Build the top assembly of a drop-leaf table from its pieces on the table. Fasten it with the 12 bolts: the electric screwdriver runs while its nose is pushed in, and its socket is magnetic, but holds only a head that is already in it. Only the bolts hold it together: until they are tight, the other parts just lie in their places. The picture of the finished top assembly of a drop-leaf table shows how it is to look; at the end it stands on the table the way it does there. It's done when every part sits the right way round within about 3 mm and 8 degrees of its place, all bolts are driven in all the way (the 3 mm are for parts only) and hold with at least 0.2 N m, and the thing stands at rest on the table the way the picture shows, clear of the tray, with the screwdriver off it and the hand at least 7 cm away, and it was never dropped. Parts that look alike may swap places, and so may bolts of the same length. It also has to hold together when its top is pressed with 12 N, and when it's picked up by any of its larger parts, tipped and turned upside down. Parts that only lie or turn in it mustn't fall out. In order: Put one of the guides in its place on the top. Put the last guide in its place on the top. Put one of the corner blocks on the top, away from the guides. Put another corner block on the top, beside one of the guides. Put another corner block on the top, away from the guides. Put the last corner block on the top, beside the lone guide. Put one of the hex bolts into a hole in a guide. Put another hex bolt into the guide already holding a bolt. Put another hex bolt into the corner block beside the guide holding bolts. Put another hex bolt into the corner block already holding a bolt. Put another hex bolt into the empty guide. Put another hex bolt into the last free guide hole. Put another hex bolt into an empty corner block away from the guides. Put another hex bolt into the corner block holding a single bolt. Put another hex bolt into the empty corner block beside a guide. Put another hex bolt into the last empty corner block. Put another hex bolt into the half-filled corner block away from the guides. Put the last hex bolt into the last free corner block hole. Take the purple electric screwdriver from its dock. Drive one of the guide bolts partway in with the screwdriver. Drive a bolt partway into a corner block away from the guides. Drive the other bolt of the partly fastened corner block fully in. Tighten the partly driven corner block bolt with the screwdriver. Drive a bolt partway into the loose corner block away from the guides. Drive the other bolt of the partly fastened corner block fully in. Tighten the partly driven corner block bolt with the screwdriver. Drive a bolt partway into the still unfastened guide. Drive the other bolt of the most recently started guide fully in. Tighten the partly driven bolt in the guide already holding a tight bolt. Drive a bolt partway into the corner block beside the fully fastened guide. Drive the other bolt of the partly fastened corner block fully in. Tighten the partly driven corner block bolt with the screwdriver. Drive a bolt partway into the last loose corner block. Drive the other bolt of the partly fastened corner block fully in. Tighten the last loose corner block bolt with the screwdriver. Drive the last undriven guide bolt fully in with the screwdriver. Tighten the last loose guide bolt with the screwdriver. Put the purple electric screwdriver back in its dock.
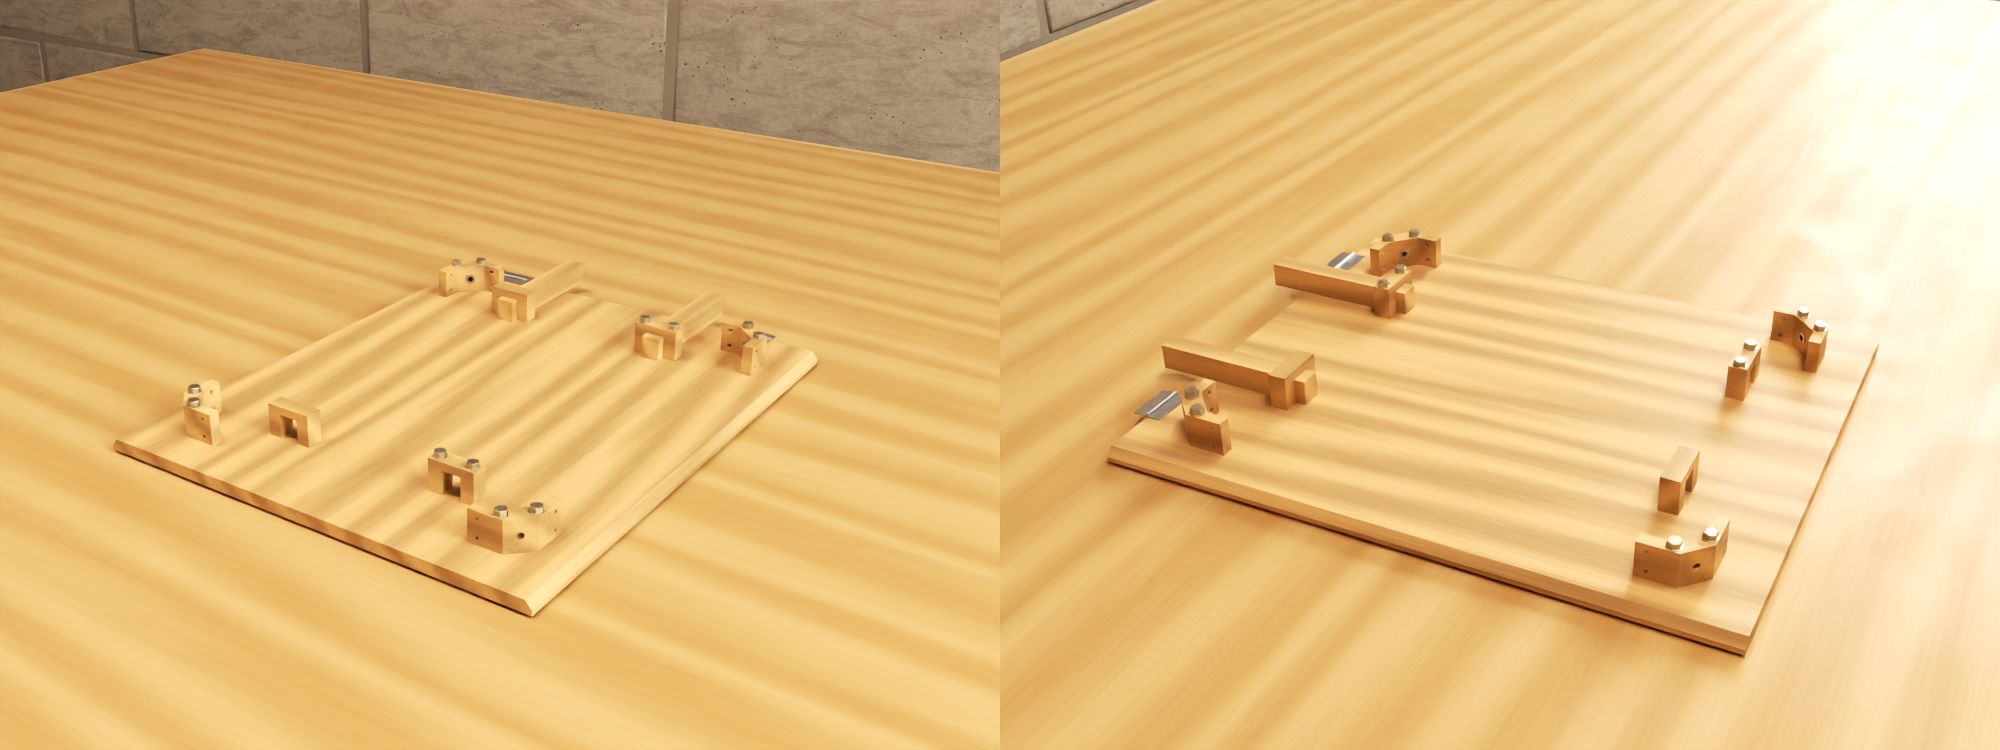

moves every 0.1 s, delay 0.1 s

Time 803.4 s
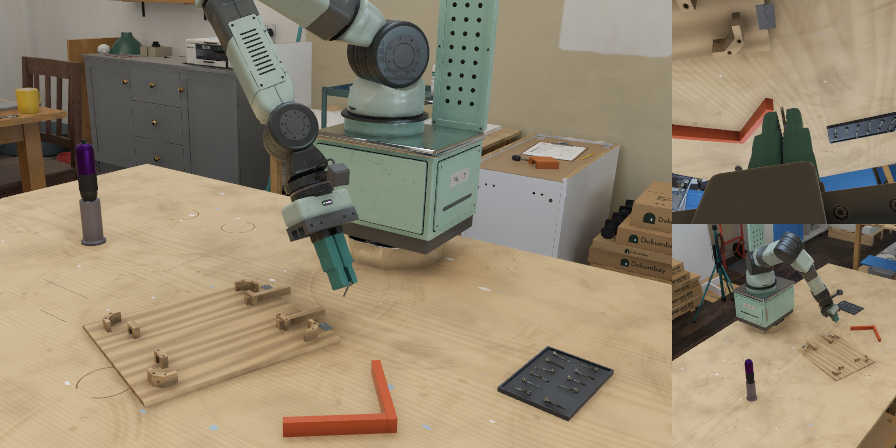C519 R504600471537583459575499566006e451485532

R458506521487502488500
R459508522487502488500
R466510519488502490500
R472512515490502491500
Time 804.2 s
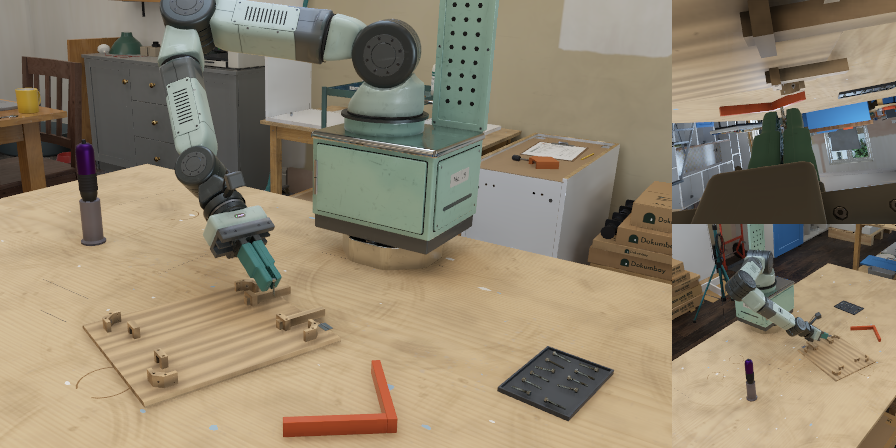C519 R479606484553555436577499564006e435516578

hold
hold
hold
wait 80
R501500498
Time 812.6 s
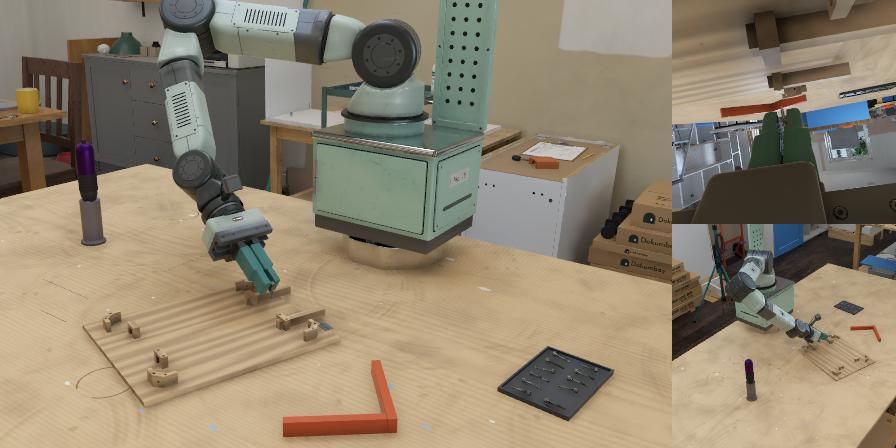C519 R478607485554555436577499564006e435517578

R504500494500501500500
R507502490
R509506489500501499500
R508509490
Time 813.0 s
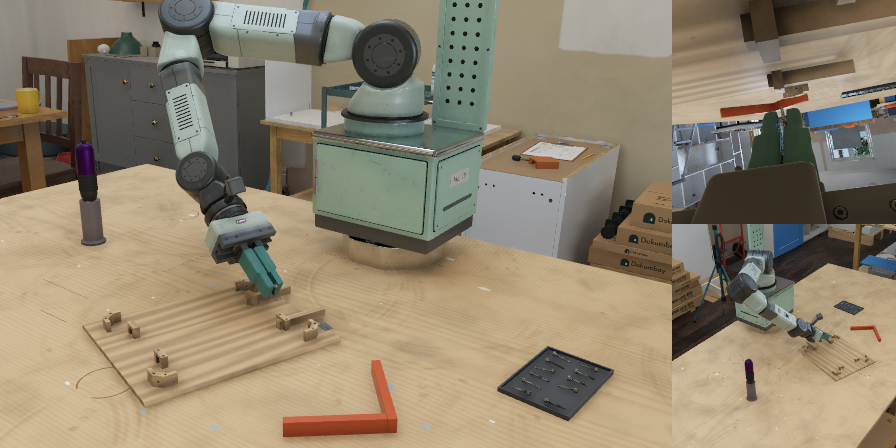C519 R480608482553555436578499563006e435518577

R504509495
R501507499
R499504500
hold
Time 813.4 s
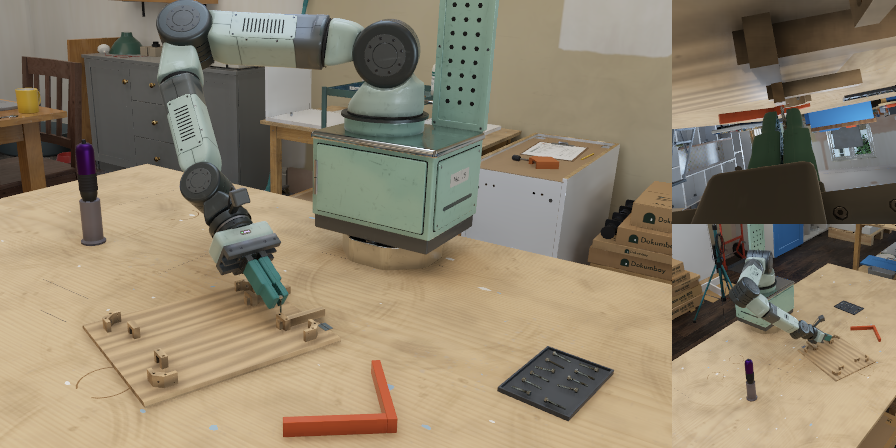C519 R482611480553554435578498563006e434522574

R500501500
hold
hold
hold
hold
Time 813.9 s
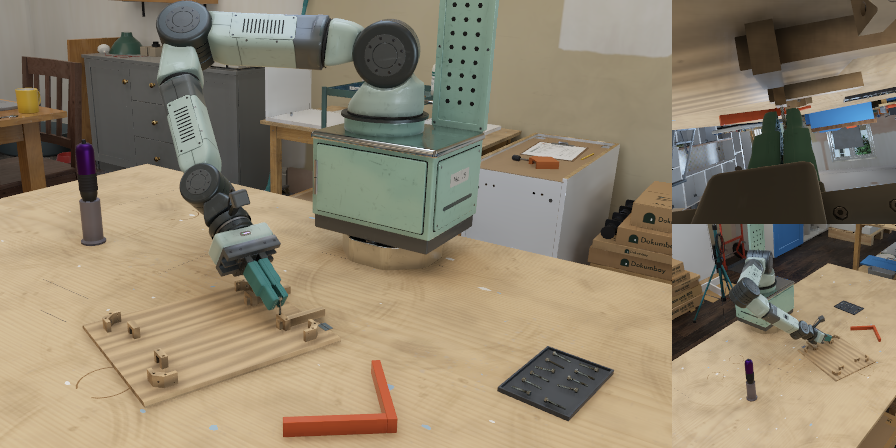C519 R482611480553555435578498563006e434523574

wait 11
R500501500
hold
R500502500
hold
R500502500
hold
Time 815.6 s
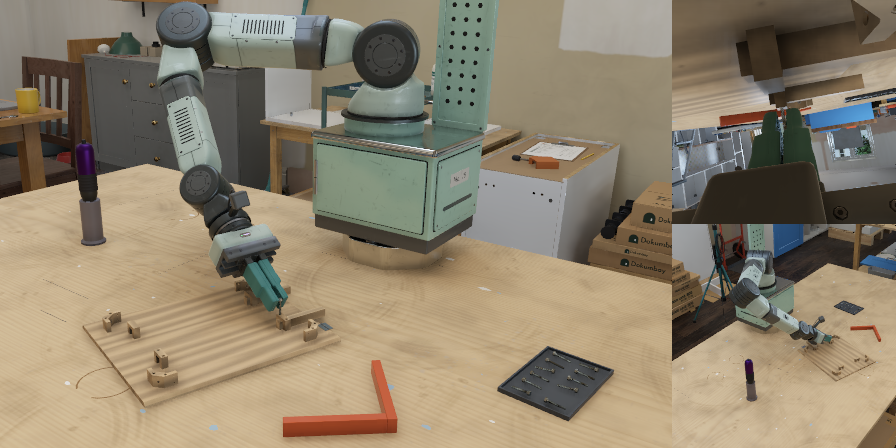C519 R482612480553555435578498563006e434523574

R500502500
hold
R500502500
hold
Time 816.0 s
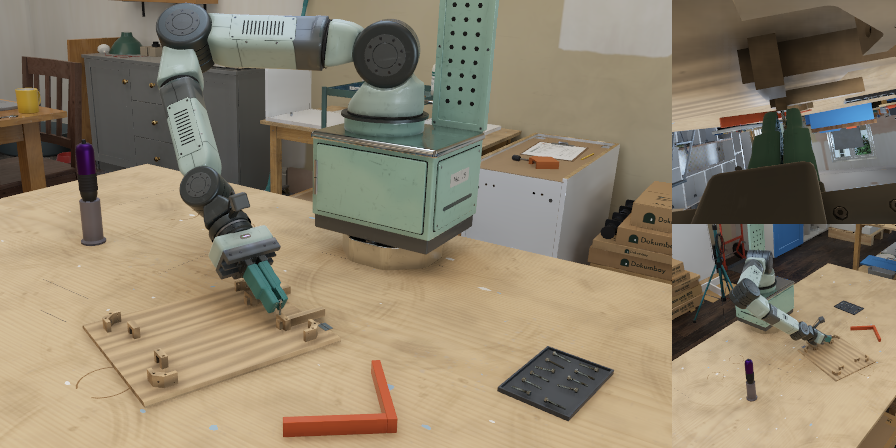C519 R482613480553555435578498563006e434524574

hold
hold
hold
Re500495495
hold
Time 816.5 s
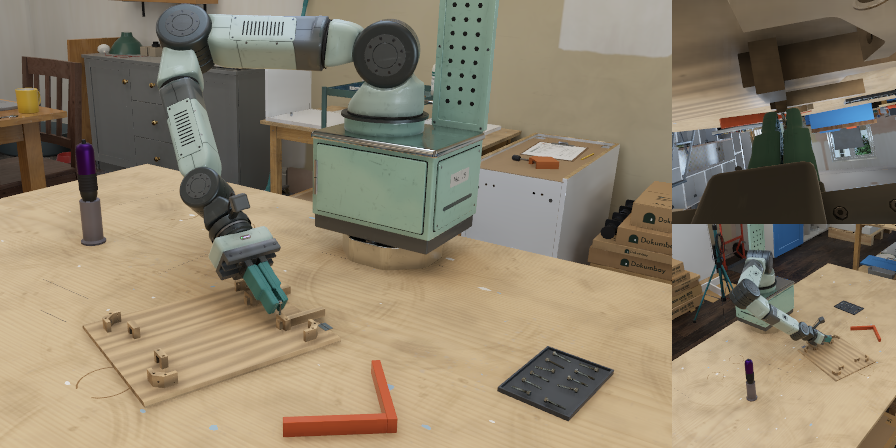C519 R482613480553555435578498563006e434524574

hold
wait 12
R500501500
hold
R500502500
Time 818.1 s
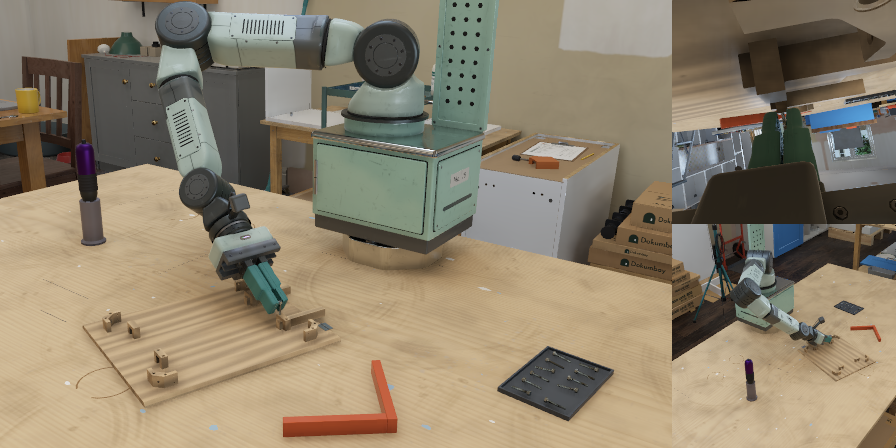C519 R482613480553555435578498563006e434523573

R501502500
R501502500
R500502500
R500502500
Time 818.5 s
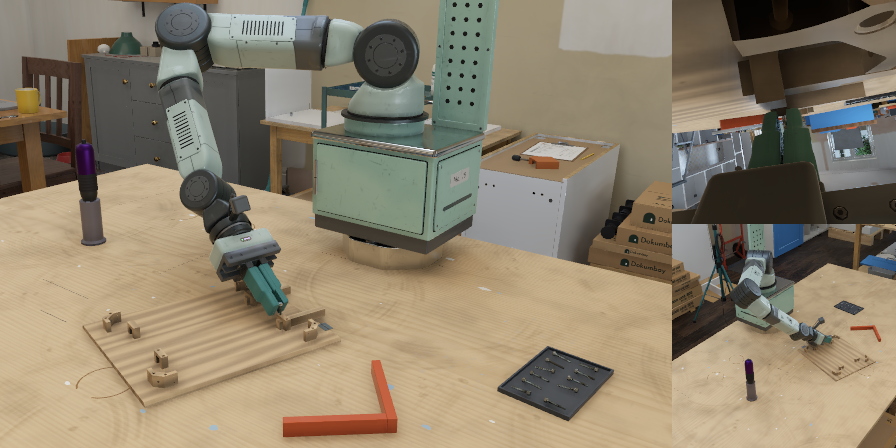C519 R482614480553555435578499563006e434523573

R500501500500500500515
R500500500501500500504
R500500500
R500500500500500500500
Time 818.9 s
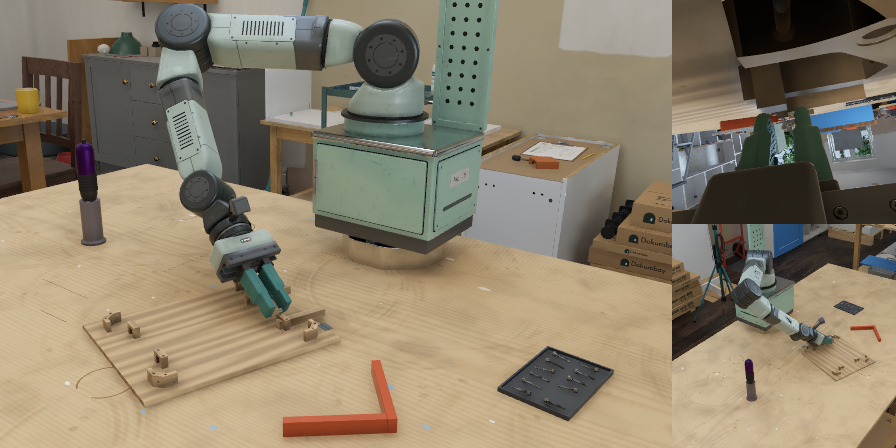C519 R482614480553555436578498563021e434524572

hold
hold
hold
hold
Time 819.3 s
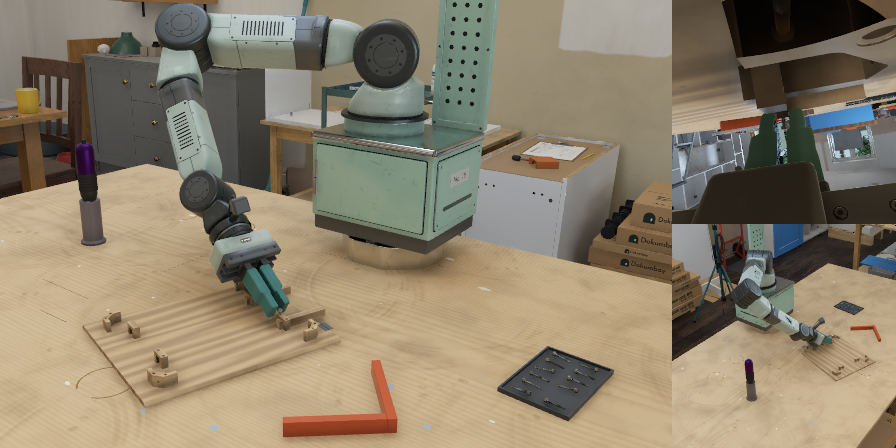C519 R482614480553555435578498563010e434524572

hold
hold
hold
hold
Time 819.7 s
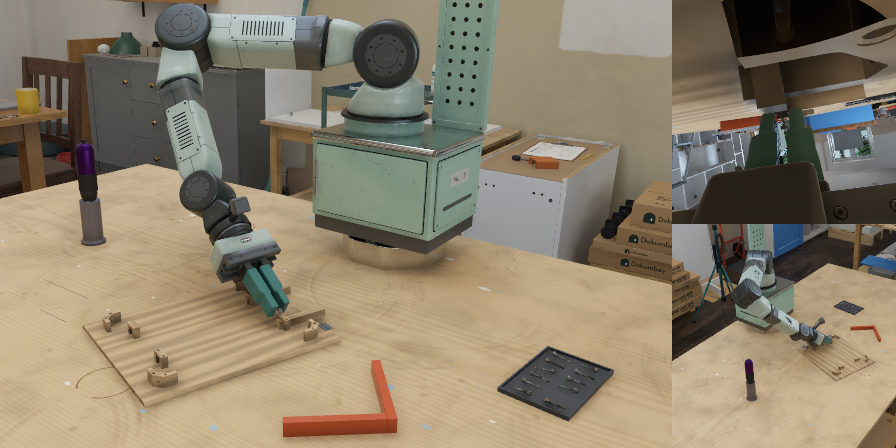C519 R482614480553555435578498563010e434524572

hold
hold
hold
hold
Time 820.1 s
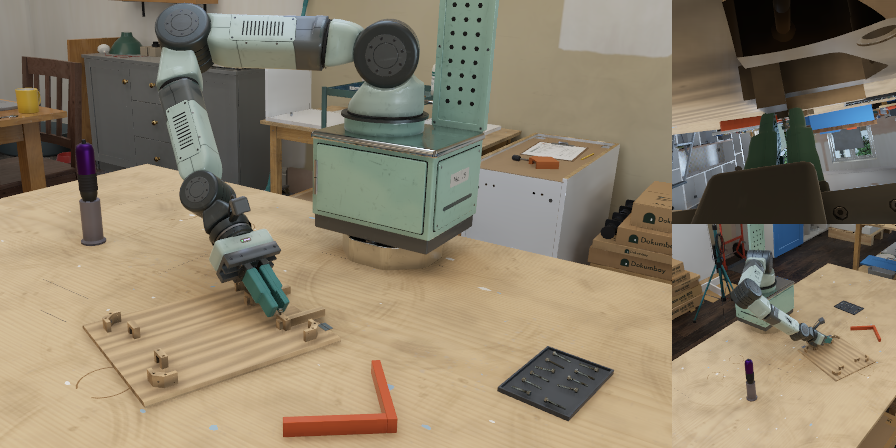C519 R482614480553555435578498563010e434524572

hold
hold
hold
hold
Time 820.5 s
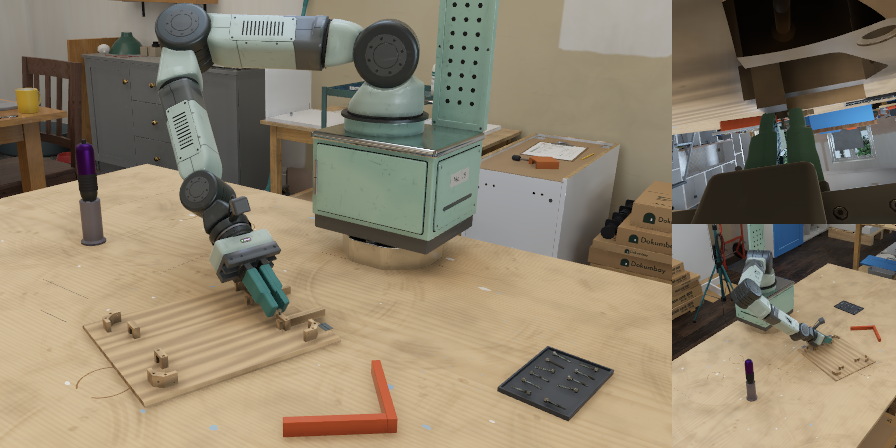C519 R482614480553555435578498563010e434524572

hold
hold
hold
hold
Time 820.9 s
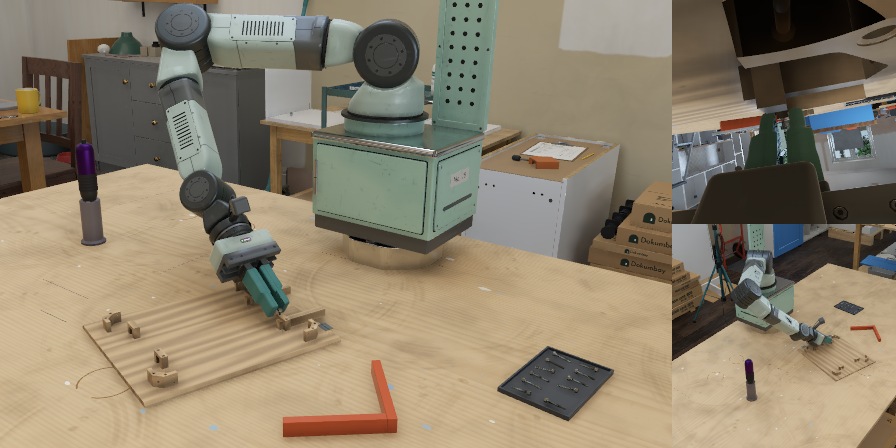C519 R482614480553555435578498563010e434524572

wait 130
R500496500
R501491500
R512485496502499502500
R526483490505498505500
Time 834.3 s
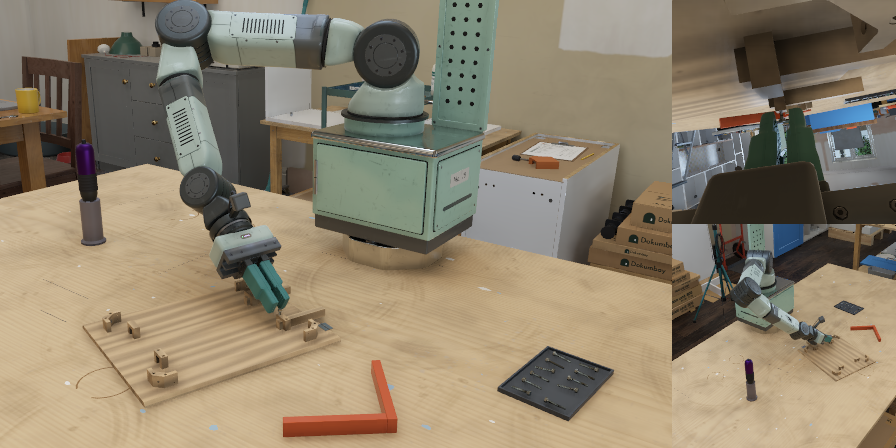C519 R482612480553555436578498563010e434522573

R536485486509497508500
R538490485512497510500
R540492484513496512500
R542494484514496513500
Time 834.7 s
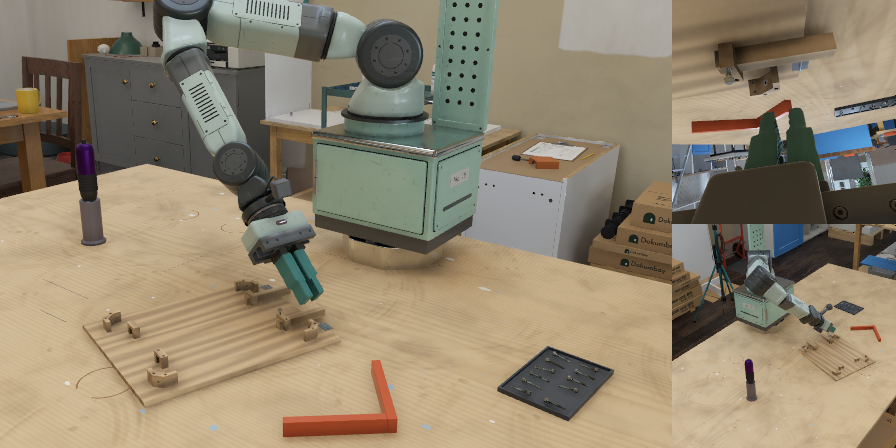C519 R496607474548569446576499565010e436510558

R542495483515496514500
R542496483515495514500
R540497483513495513500
R534498486511496511500
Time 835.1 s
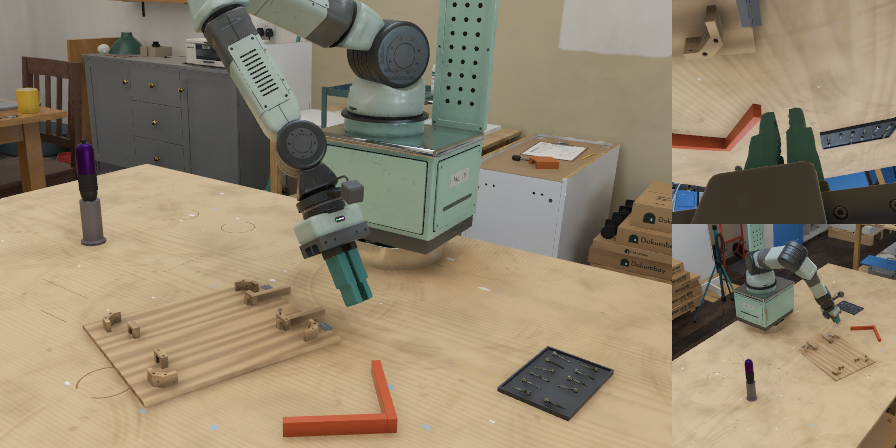C519 R513605467536586465571499570010e452491524

R530498488510497510500
R526498490509498510500
R525498490508498509500
R523499490507498508500
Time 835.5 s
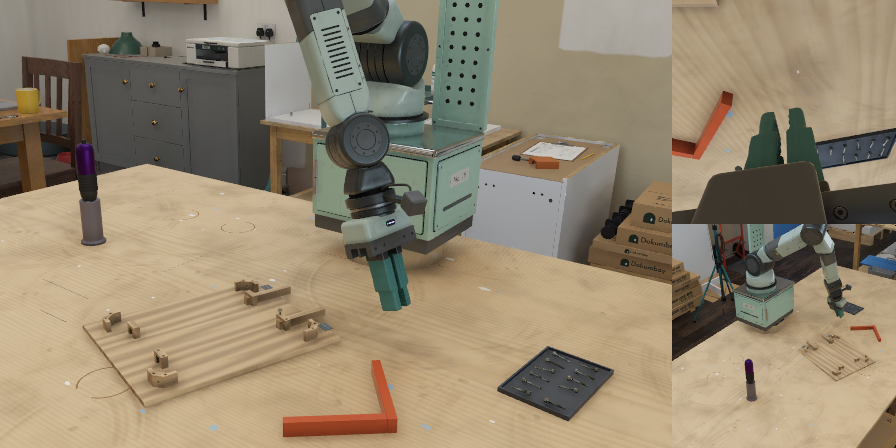C519 R525604462524595479569499572010e486475501

R523499490506497508500e593489485
R524499490507497508500
R525499490507497509500e583503498
R529498488508497510500e581510502
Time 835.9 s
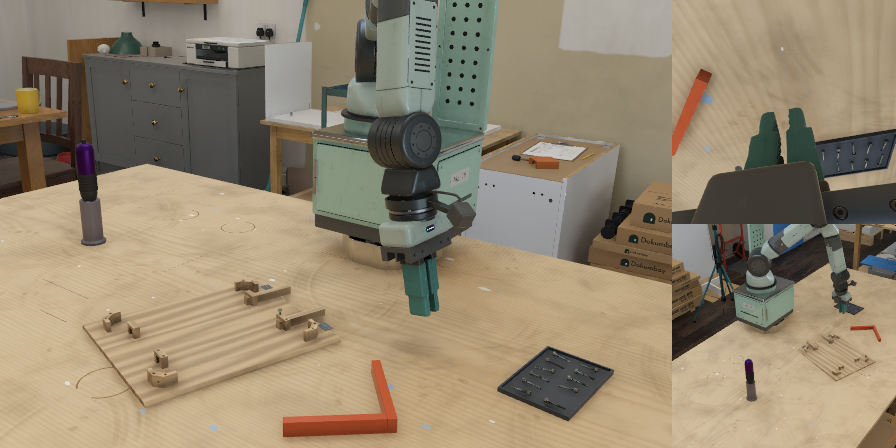C519 R534604458515598489567498574010e523470494

R533499487510497513500e582519506
R541500484512496515500
R544501483513496517500
R545502481513496517500
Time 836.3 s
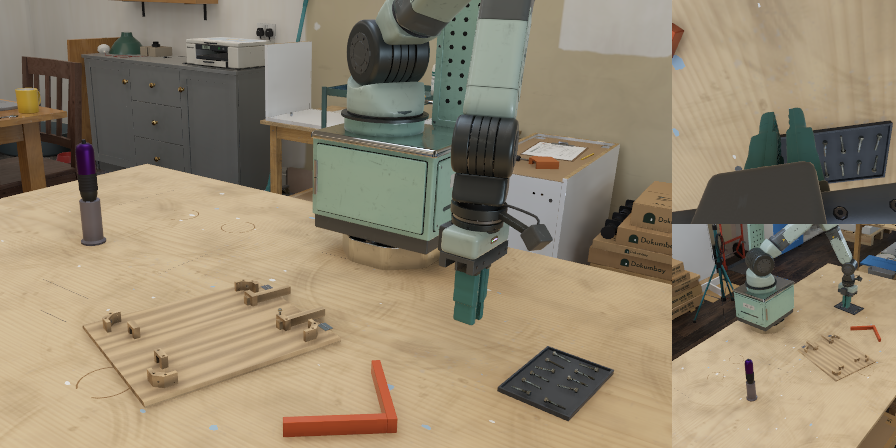C519 R549603452497600504563499578010e557476496

R544504481512496517500
R543507482511496516500
R542510483511496516500
R535513485510496515500
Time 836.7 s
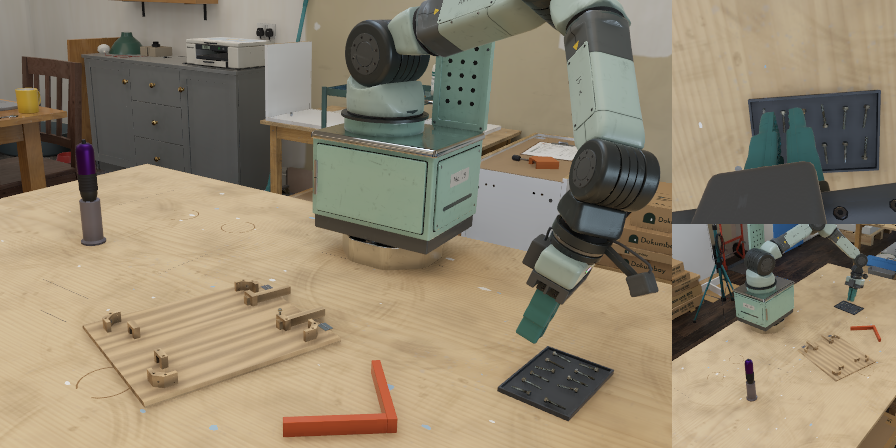C519 R566604444473594520559500581010e579497498

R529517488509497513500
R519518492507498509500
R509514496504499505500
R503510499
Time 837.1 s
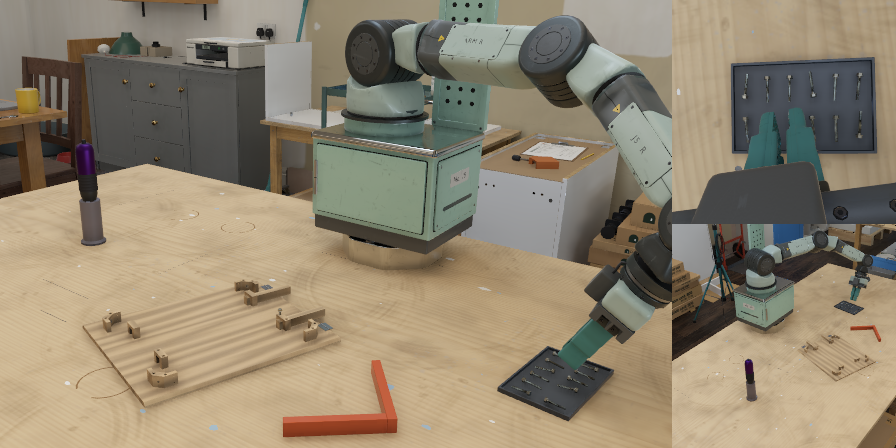C519 R577610439456585529555500583010e581523493

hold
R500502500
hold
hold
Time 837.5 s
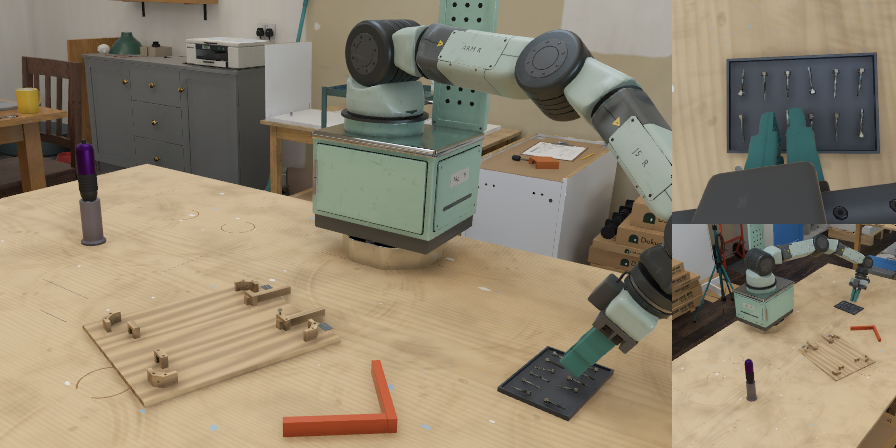C519 R577612439456585529555500583010e580528492

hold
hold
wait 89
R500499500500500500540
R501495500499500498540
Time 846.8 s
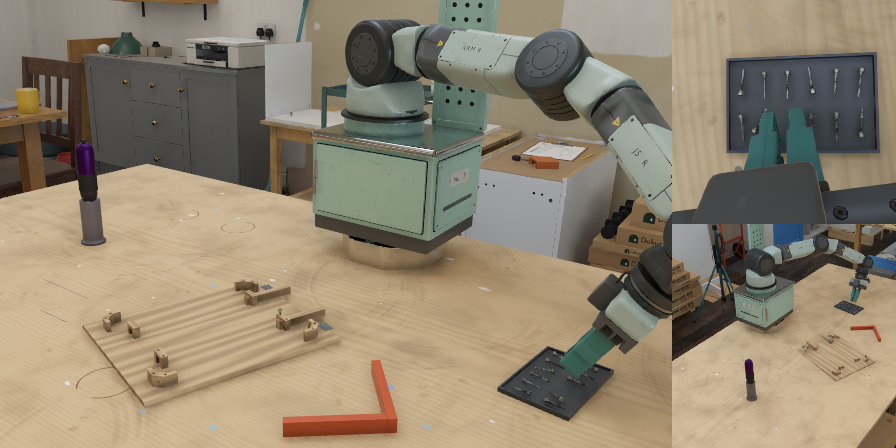C519 R577612439456585529555500583010e580528492

R501491499497500495540
R501488499494500491540
R502486499492500488540e507456512
R504485498491500486540
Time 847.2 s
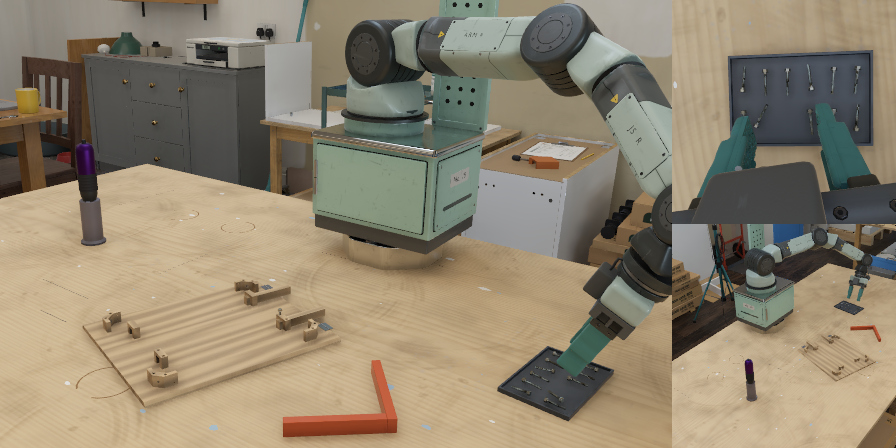C519 R578609439464590524555500583058e582519494

R505485497490500485528
R506486496490500486500
R508488495490500486500
R510491493491500486500
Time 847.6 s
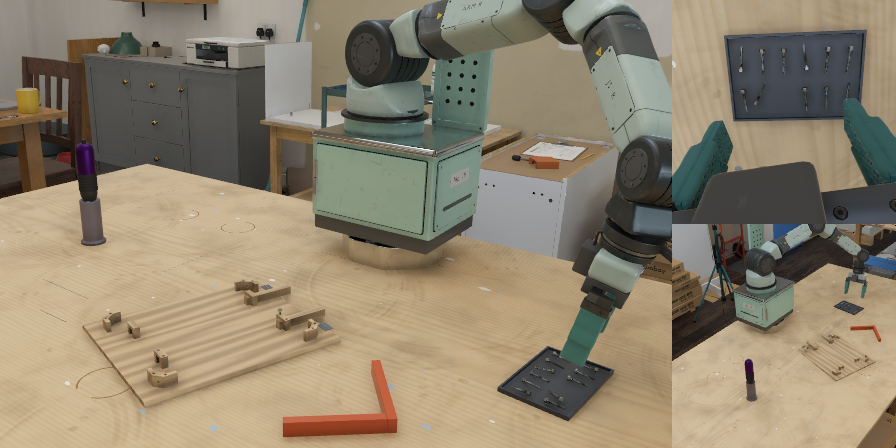C519 R580603438483598511555500583094e582501498

R509494493492500488500
R508497494494500491500
R506499496497500494500
hold
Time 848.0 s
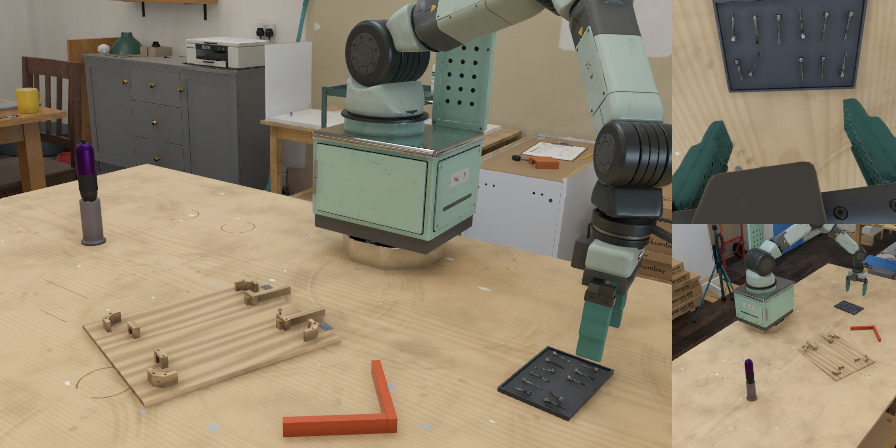C519 R584601435498600501555500583094e578492499

hold
hold
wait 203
R499501500500500500460
R497503500501503502460
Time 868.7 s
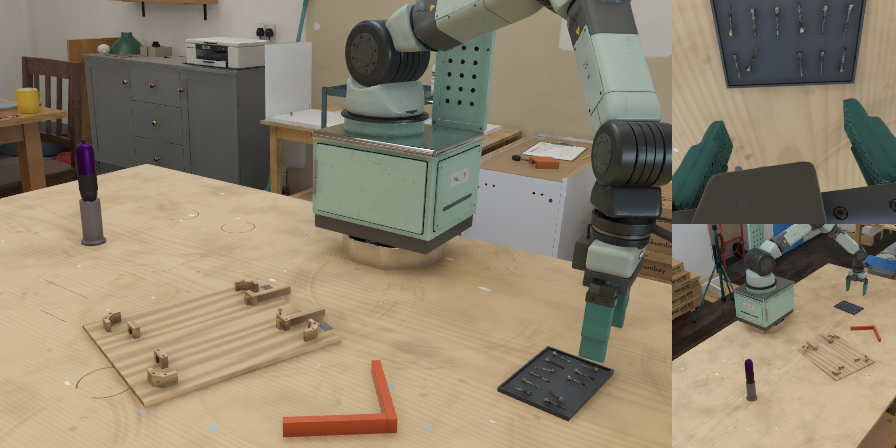C519 R584601435499600501555500583094e577492498

R495505500503506505460
R492508500506509508460
R489510500508511510460
R487512500509513511464
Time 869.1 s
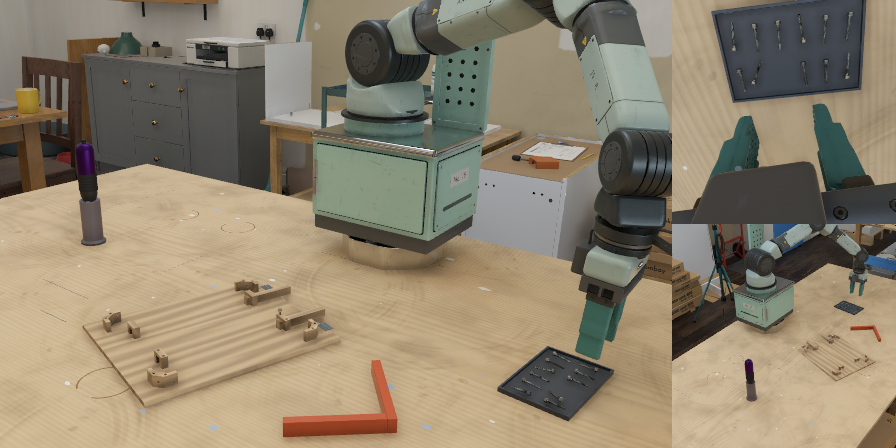C519 R581603435492599507563500578040e579496498

R488512500510514511500
R487513500511515510500
R487513499511515510500
R488512499511514508500
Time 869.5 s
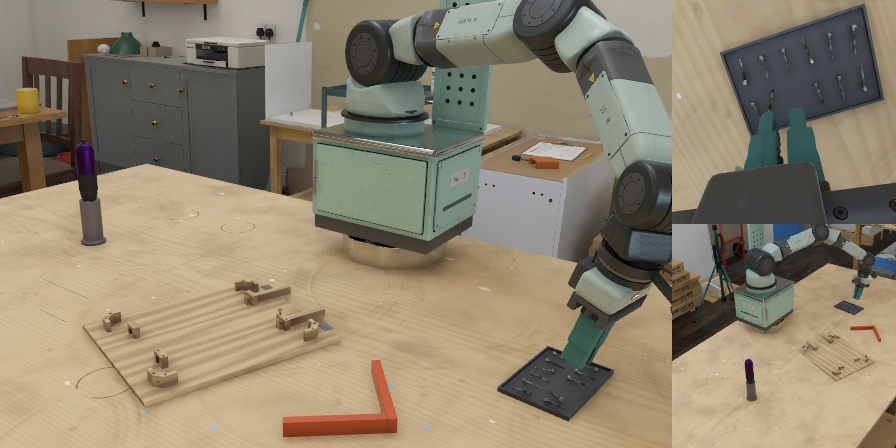C519 R576608435480595524577500563011e578511492

R490511499510512507500
R491509499508509505500
R495506500506506503500
R497502500
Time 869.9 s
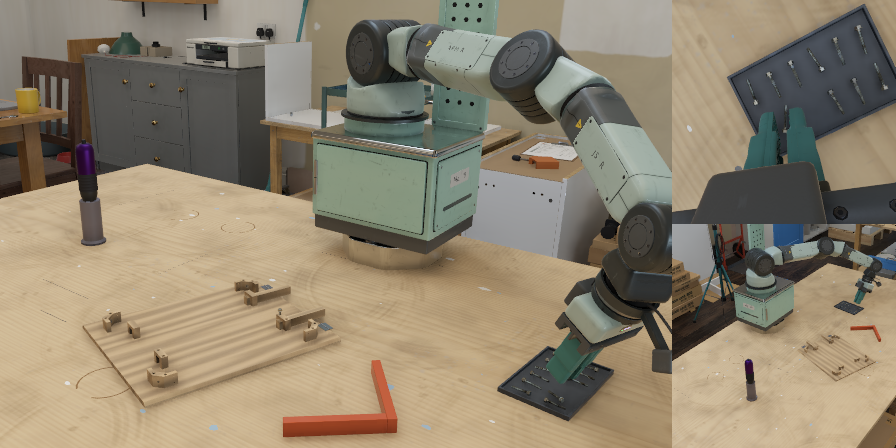C519 R572612434477589539586500551011e570527486

hold
hold
hold
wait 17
R500503500
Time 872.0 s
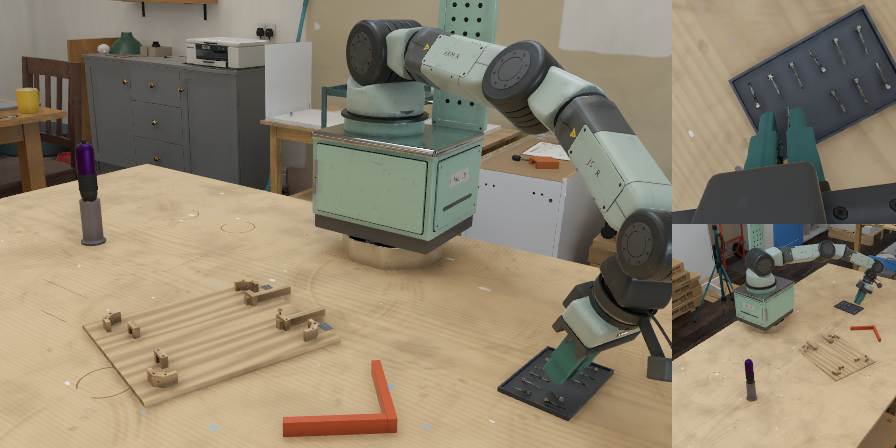C519 R572612434477588541587500549011e568531484

R500506500500501501500
R500510500
R500512500500501500500
R500511501
